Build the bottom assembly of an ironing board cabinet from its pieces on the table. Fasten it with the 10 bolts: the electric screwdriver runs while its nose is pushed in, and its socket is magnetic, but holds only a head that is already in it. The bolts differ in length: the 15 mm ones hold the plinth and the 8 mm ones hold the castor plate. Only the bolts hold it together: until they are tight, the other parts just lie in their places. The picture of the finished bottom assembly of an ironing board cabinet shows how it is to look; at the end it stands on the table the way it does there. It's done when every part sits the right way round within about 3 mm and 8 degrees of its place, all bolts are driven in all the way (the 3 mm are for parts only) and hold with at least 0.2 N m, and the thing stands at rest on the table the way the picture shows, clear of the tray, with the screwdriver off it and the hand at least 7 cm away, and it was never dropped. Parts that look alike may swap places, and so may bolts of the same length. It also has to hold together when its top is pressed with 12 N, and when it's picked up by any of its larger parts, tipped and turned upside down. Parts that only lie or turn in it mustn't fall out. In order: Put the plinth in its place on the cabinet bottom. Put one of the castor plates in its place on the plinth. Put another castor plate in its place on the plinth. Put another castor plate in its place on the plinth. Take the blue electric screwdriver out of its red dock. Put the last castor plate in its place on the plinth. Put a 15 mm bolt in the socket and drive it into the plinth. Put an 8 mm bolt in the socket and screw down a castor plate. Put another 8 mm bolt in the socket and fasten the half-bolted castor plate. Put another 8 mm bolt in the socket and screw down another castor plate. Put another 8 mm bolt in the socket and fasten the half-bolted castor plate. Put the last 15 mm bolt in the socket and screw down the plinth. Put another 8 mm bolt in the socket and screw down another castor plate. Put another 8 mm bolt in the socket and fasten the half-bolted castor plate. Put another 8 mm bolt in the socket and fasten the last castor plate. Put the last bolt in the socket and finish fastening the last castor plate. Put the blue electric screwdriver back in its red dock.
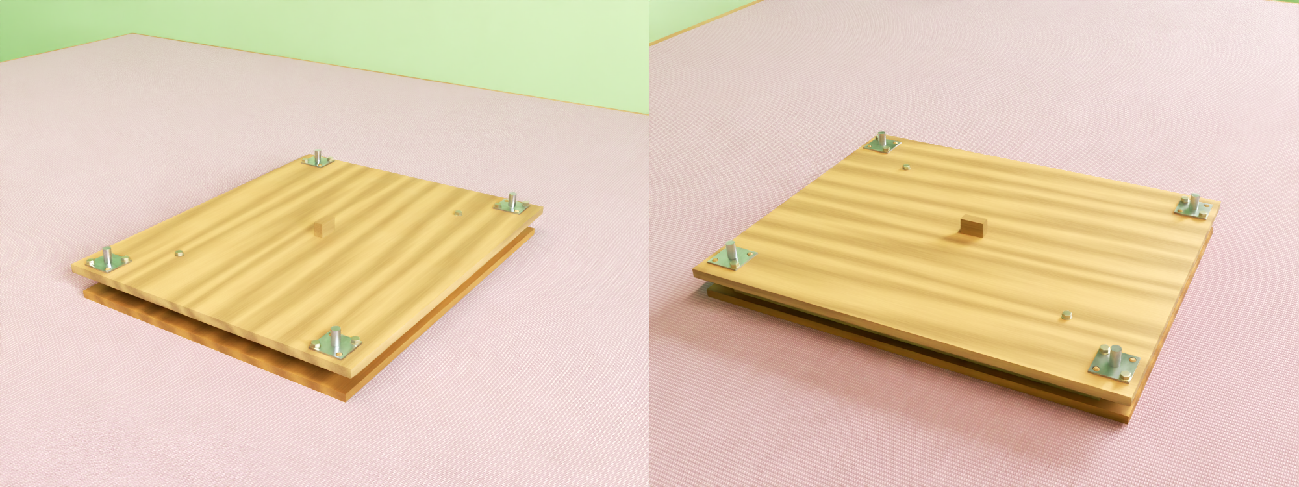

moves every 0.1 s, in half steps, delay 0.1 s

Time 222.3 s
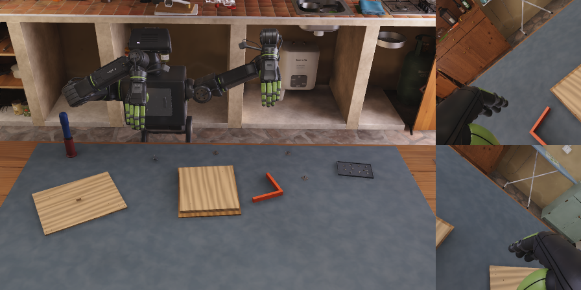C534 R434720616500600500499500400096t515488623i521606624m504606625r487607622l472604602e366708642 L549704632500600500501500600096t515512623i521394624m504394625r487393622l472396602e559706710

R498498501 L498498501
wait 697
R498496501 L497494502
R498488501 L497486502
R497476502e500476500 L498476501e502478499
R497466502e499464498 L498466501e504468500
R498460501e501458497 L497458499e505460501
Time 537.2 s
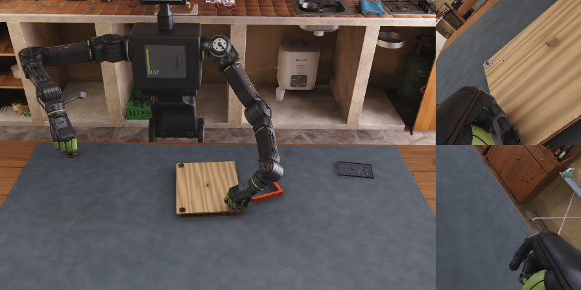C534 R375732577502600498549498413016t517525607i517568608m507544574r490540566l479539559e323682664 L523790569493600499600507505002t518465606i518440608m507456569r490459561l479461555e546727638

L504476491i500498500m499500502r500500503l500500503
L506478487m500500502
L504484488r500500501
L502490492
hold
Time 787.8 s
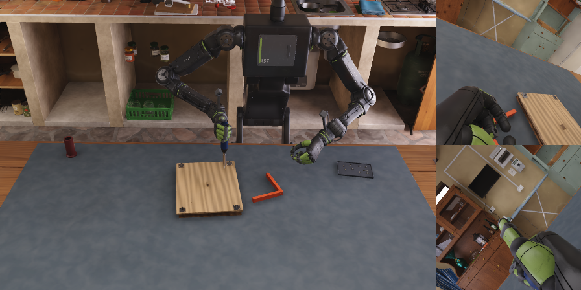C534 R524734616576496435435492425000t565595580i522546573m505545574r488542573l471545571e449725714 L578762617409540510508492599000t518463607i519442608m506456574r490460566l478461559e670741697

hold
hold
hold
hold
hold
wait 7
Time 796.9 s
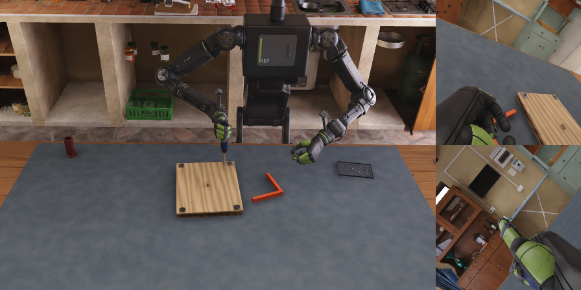C534 R524734616576496435435492425000t565595580i522546573m505545574r488542573l471545571e449725714 L578762617409540510508492599000t518463607i519442608m506456574r490460566l478461559e670741697

hold
hold
hold
hold
hold
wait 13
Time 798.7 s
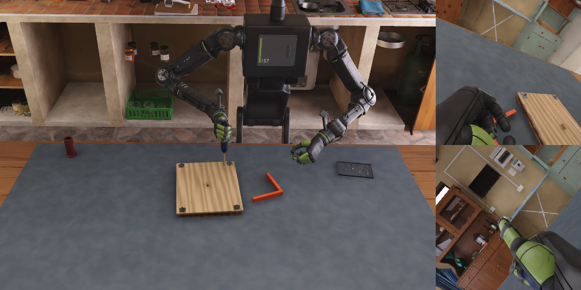C534 R524734616576496435435492425000t565595580i522546573m505545574r488542573l471545571e449725714 L578762617409540510508492599000t518463607i519442608m506456574r490460566l478461559e670741697

hold
hold
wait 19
R499500503
R498502504
R498502504
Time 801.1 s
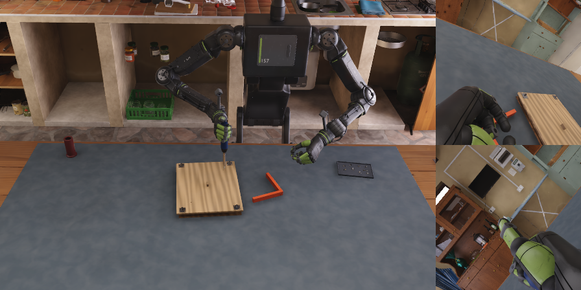C534 R523734616576496435435492425000t565595580i522546573m505545574r488542573l471545571e449725714 L578762617409540510508492599000t518463607i519442608m506456574r490460566l478461559e670741697

R498502504
R498502504
R498502504
R499502503
R499502503
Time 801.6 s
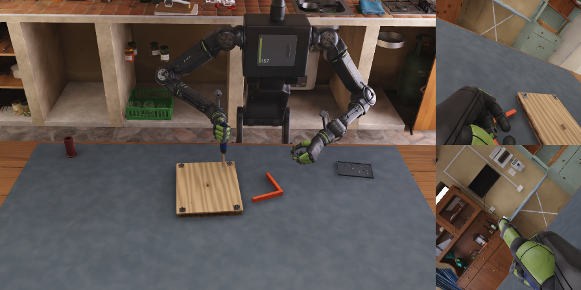C534 R523735617576496435435492425000t565595580i522546573m505545574r488542573l471545571e449725715 L578762617409540510508492599000t518463607i519442608m506456574r490460566l478461559e670741697

R499502503
R498500501
R499500503
R501500502
hold
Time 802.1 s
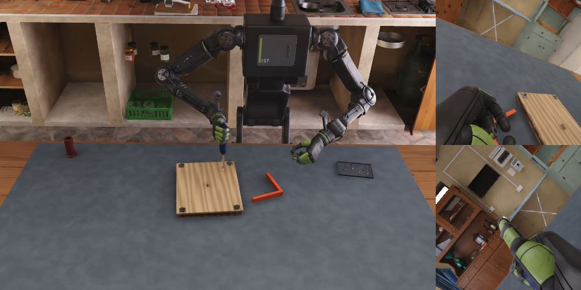C534 R522736617576496435435492425000t565595580i522546573m505545573r488542573l471545571e449725715 L578762617409540510508492599000t518463607i519442608m506456574r490460566l478461559e670741697

hold
hold
R502496503501500502500
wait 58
R499498503 L501500502
L504502502
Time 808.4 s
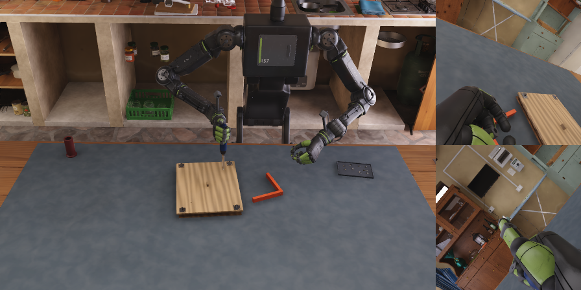C534 R522737617576496435435492425000t565595580i522546573m505545573r488542573l471545571e449725715 L578762617409540510508492599000t518463607i519442608m506456574r490460566l478461559e670741697

R501500502 L511506503499500498500
R501500502 L519508505500500496500
R501500502 L531514509499496491500
R501500502 L543518516497494488500
R502500503 L556522522497490480500
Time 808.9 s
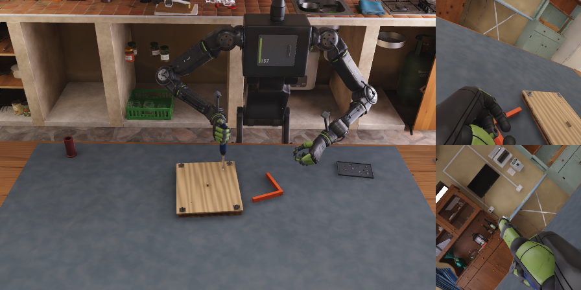C534 R522737616576496435435492425000t565595580i522546573m505545573r488542573l471545571e449726715 L582765617410544509506492599000t518463607i519442608m506456574r490460566l478461559e672740699

R502500503 L568522527496488474500
R501500502 L575524531497486469500
R501502502 L577524535498486466500
L580524538498484466500
R499500503 L580526538500484465500
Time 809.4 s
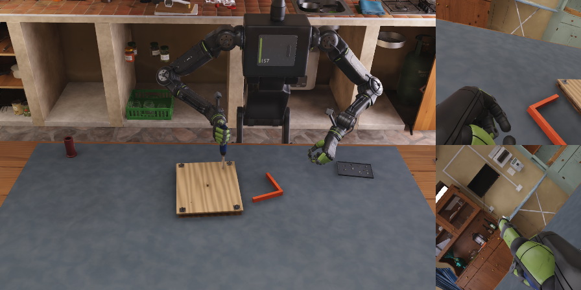C534 R523738617576496435435492425000t565595580i522546573m505545573r488542573l471545571e450726715 L603773625426567497492495600000t518463607i519442608m506456574r490460566l478461559e682734715

R499502503 L578530539501484464500
R501504502 L577530537502484466500
R500508500 L577530535502486466500
R498510501 L576530533504486465500
R498510501 L576530533504484465500
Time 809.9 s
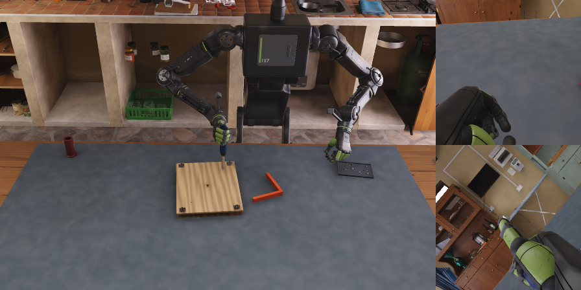C534 R523739617576497435435492425000t565595580i522546573m505545573r488542573l471545571e450726715 L626782634452587489476500597000t518463607i519442608m506456574r490460566l478461559e685731728

R499512503 L574530532505484466500
R499512503 L564530529507486470500
L554530523506488475500
Rr500499496 L538526516505492481500
L523520511503494486500
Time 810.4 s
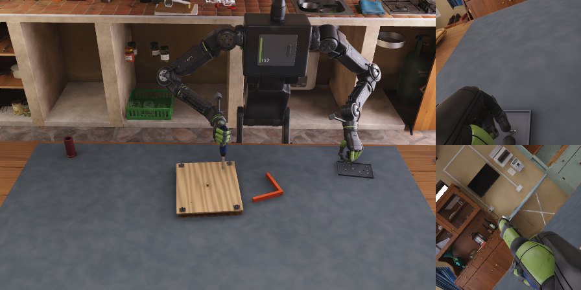C534 R523739617576497435435492425000t565595580i522546573m505545573r488542573l471545571e450727715 L643790641476596488465503594000t518463607i519442608m506456574r490460566l478461559e684730735

R497510499 L510514505
L503508501
R498510501 L500504500
hold
hold
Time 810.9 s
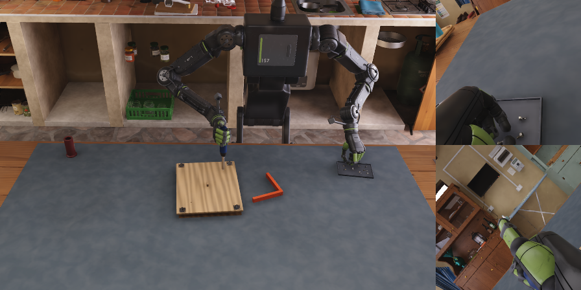C534 R523739617576497435435492425000t565595580i522546573m505545573r488542573l471545571e450727715 L647793643482598489463504593000t518463607i519442608m506456574r490460566l478461559e683731737

R498510501
Re501502497
hold
L499498498
hold
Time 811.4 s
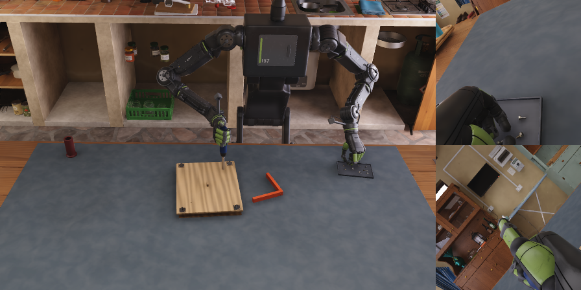C534 R523740617576497435435492425000t565595580i522546573m505545573r488542573l471545571e450727714 L647793643482598489463504593000t518463607i519442608m506456574r490460566l478461559e683731737

R498510501
hold
hold
R499510503
hold
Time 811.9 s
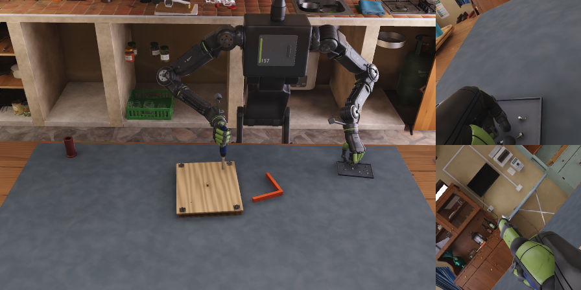C534 R523740617576497435435492425000t565595580i522546573m505545573r488542573l471545571e450727714 L647793642482598489463504593000t518463607i519442608m506456574r490460566l478461559e683731737

R498510501
hold
R498510501
hold
hold
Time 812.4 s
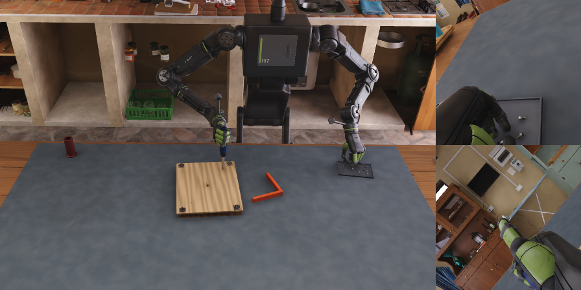C534 R523740617576497435435492425000t565595580i522546573m505545573r488542573l471545571e450727714 L647793642482598489463504593000t518463607i519442608m506456574r490460566l478461559e683731737

hold
R498510501
hold
hold
R498510501
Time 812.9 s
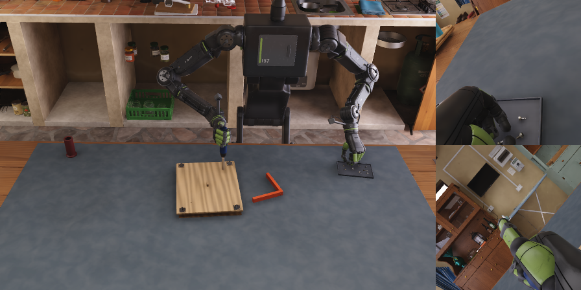C534 R523740617576497435435492425000t565595580i522546573m505545573r488542573l471545571e450727714 L647793642482598489463504593000t518463607i519442608m506456574r490460566l478461559e683731737

hold
hold
hold
hold
R498510501
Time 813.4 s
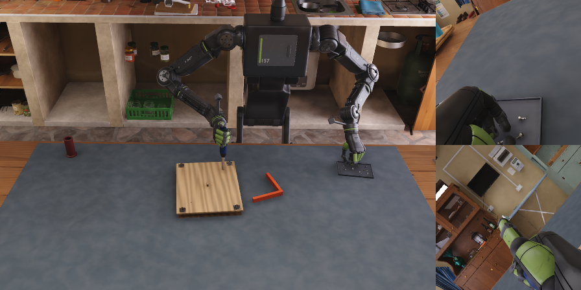C534 R523740617576497435435492425000t565595580i522546573m505545573r488542573l471545571e450727714 L647793642482598489463504593000t518463607i519442608m506456574r490460566l478461559e683731737

hold
hold
R498510504
hold
R498510501
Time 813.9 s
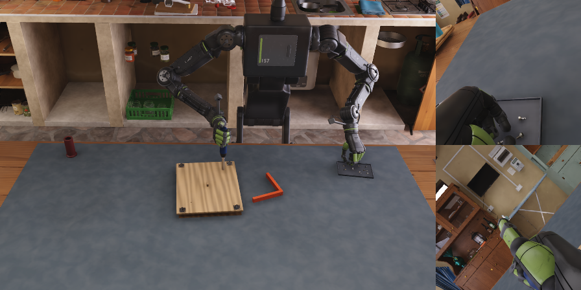C534 R523740617576497435435492425000t565595580i522546573m505545573r488542573l471545571e450727714 L647793642482598489463504593000t518463607i519442608m506456574r490460566l478461559e683731737

hold
hold
hold
hold
hold
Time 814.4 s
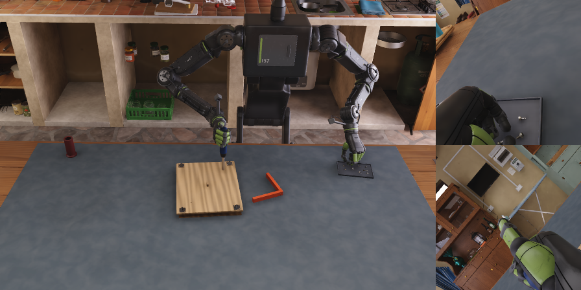C534 R523741617576497435435492425000t565595580i522546573m505545573r488542573l471545571e450727714 L647793642482598489463504593000t518463607i519442608m506456574r490460566l478461559e683731737

R498510501
hold
hold
hold
hold
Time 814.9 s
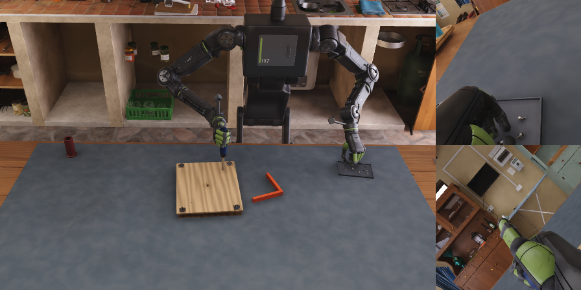C534 R523741617576497435435492425000t565595580i522546573m505545573r488542573l471545571e450727714 L647793642482598489463504593000t518463607i519442608m506456574r490460566l478461559e683731737

R497510502m500500495
R497510502i500500495
Rr500500495
hold
hold
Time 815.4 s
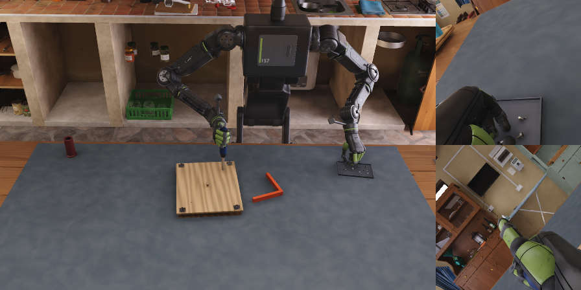C534 R523741617576497435435491425000t565595580i522545573m505544573r489542573l471545571e450727714 L647793642482598489463504593000t518463607i519442608m506456574r490460566l478461559e683731737

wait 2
R499508503
R499506503
R498502501
R497498502
R499492503
R499488503
R501488502
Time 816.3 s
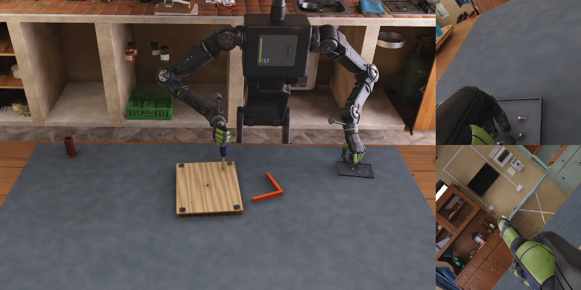C534 R523740617576497435435492425000t565595580i522545572m505544573r489542573l471545571e450726715 L647793642482598489463504593000t518463607i519442608m506456574r490460566l478461559e683731737

hold
hold
R498496501
hold
hold
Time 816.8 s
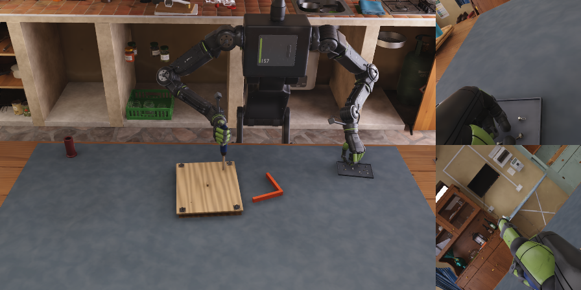C534 R523738617576496435435492425000t565595580i522545573m505544573r489542573l471545571e449726715 L647793642482598489463504593000t518463607i519442608m506456574r490460566l478461559e683731737

hold
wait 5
R500490500
R500476500 L500500500
R500472500
R500478500
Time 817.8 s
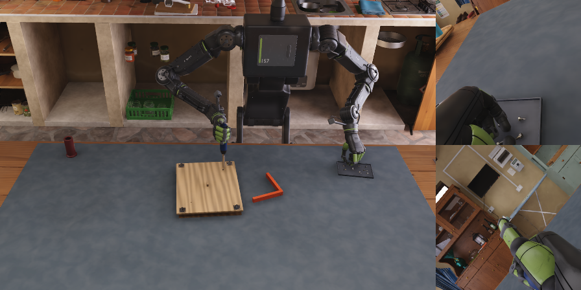C534 R523735617576496435435492425000t565595580i522545573m505544573r489542573l471545571e449725714 L647794642482598489463504593000t518463607i519442608m506456574r490460566l478461559e683731736

R498488501
hold
hold
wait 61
L500500500
L497502499
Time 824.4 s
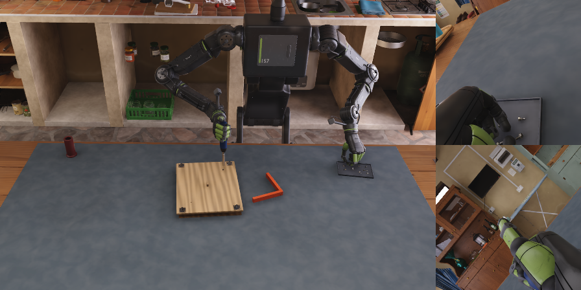C534 R522734617576496435435492425000t565595580i522545573m505544573r489542573l471545571e448724714 L647794642482598489463504593000t518463607i519442608m506456574r490460566l478461559e683731736

L495506499
L495510499
L497510499500502500500
L498510501
L500508500
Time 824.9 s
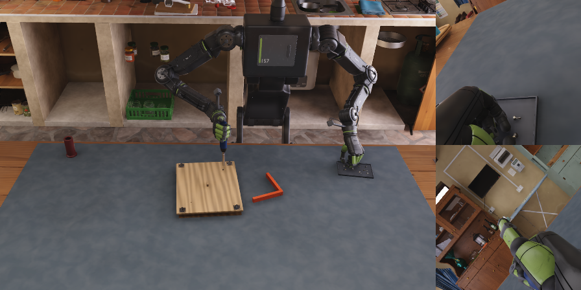C534 R522734617576496435435492425000t565595580i522545573m505544573r489542573l471545571e448724714 L646796642482598489464504593000t518463607i519442608m506456574r490460566l478461559e681733736

L500508500
L500506500
L501504502
hold
Lt500501500
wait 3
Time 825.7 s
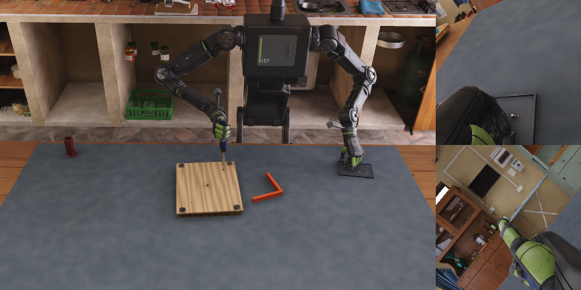C534 R522734617576496435435492425000t565595580i522545573m505544573r489542573l471545571e448724714 L646798642482598489464504593000t518463606i519442608m506456574r490460566l478461559e681734736

hold
Lt500501501
hold
hold
hold
hold
Lt499501501
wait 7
Lt500502502
hold
Lt499502502
hold
hold
Lt499502501
hold
hold
Lt500498501i500503500
Lt500496500i500505500
Lt500496500
Lt500496500i501504500
Lt500496500
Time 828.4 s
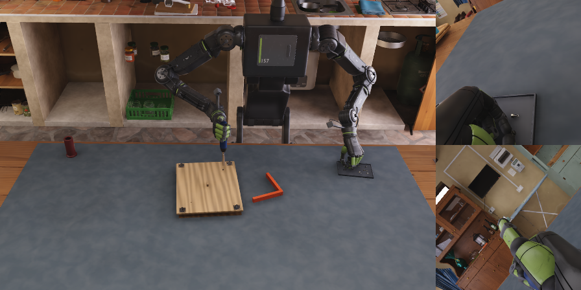C534 R522734617576496435435492425000t565595580i522545573m505544573r489542573l471545571e448724714 L646797642482598489464504593000t518461607i519446608m506456574r490460566l478461559e681734736

Lt500500499i500501499
Lm500500499r500500499l501500499
hold
Lm500500498r500500498
Ll500500499
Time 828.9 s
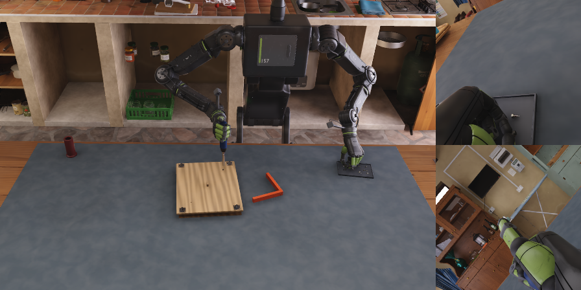C534 R522734617576496435435492425000t565595580i522545573m505544573r489542573l471545571e448724714 L646797641482598489464504593000t518460606i519447608m506456573r490460565l479461559e681734736

hold
hold
hold
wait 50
Li500501499
Li500502499m500500499r500500499l500500499
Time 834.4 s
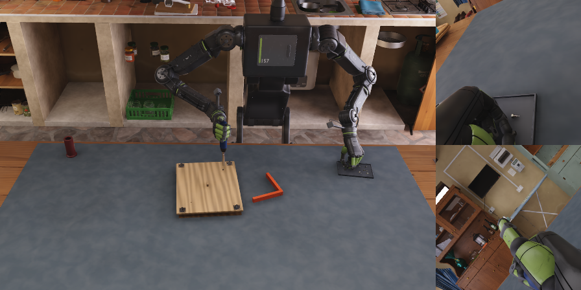C534 R522734617576496435435492425000t565595580i522545573m505544573r489542573l471545571e448724714 L646798641482598489464504593000t518460606i519447608m506456572r490460564l479461558e681734736

hold
Lm500500498r500499499
Lr500499499
hold
L501500502l501499499
L499498503
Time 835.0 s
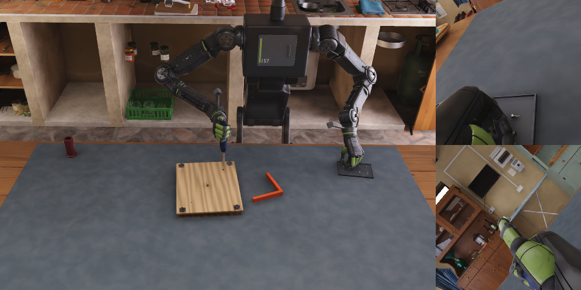C534 R522734617576496435435492425000t565595580i522545573m505544573r489542573l471545571e448724714 L646797641482598489464504593000t518461606i519447607m506456570r490459563l478461557e681734736

L499494503
L500492500
L500492500
hold
hold
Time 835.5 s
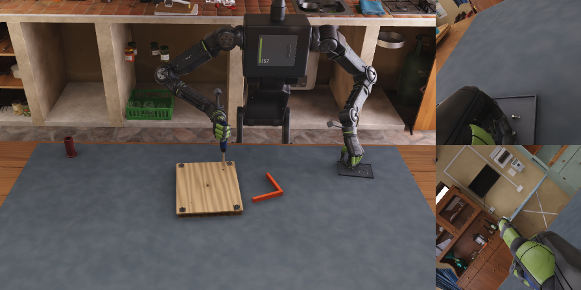C534 R522734617576496435435492425000t565595580i522545573m505544573r489542573l471545571e448724714 L646796642482598489464504593000t518461606i519448607m506456570r490459562l479460556e681733736

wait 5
L500494500
L501488502
L501488502
Li500501500
hold
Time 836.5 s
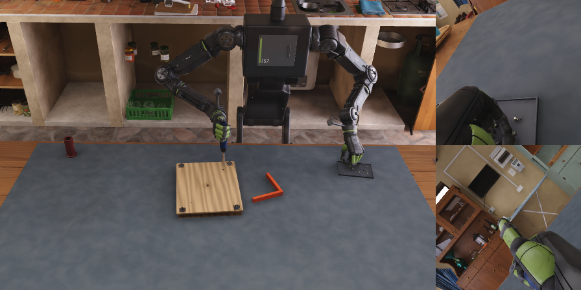C534 R522734617576496435435492425000t565595580i522545573m505544573r489542573l471545571e448724714 L646795642482598489464504593000t518461606i519448607m506456570r490459562l479460556e682733736

hold
hold
Lm500500501l500500501
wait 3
L500498500i500501499
hold
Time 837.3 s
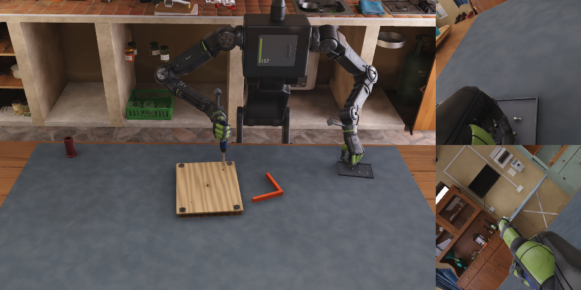C534 R522734617576496435435492425000t565595580i522545573m505544573r489542573l471545571e448724714 L646795642482598489464504593000t518461606i519448608m506456571r490459562l479460557e682733736

hold
hold
hold
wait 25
R501494502 L500496500
R503488501502500499500 L498494497e505496492
